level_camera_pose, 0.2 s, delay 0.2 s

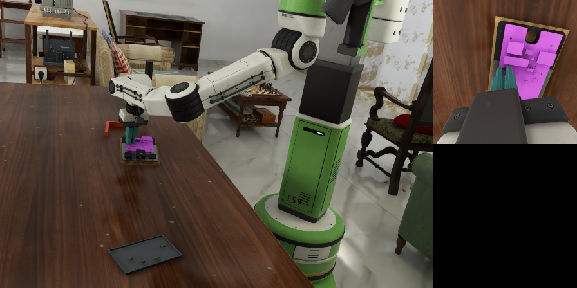R -243 591 1464, -10 98 16, 85 0 53, 6. Base. Camera 629, 5 36 93, 99 -13 0
R439648616490598516585500553006 B500500500

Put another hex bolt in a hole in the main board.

R439648616490598516585500553000
